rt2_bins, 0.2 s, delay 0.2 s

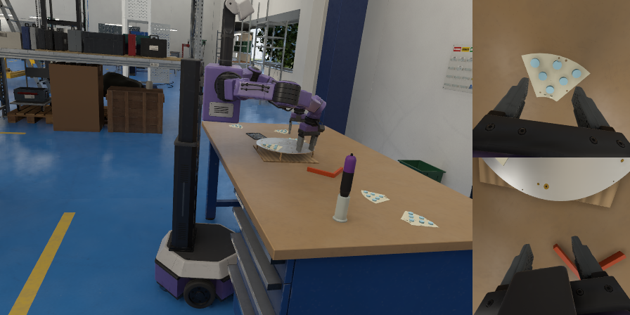R 452 -151 101, -6 11 -99, 88 47 -1, 66. L 519 396 53, -1 0 -100, 98 -19 -1, 72. Base. Camera 53 -1746 523, 5 95 -29, 100 -2 8

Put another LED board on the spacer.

0 142 109 128 133 129 80 76 128 128 128 128 128 128 60 128 128 128
